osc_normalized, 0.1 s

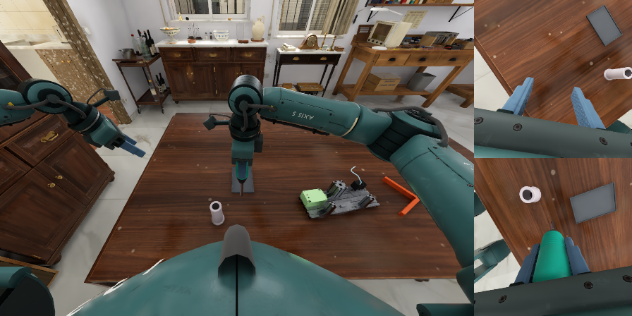R 407 -16 245, 0 0 -100, 100 -9 0, 36. L 480 315 259, 30 -30 -91, -71 -71 0, 60. Base. Head 0 45. Camera 111 0 583, 71 0 -71, 0 -100 0

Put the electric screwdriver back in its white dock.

[-0.014, 0.040, 0.012, 0.000, 0.000, -0.029, 0.99, 0.000, 0.000, 0.000, 0.000, 0.000, 0.000, -0.10, 0.000, 0.000, 0.000, 0.000, 0.000]
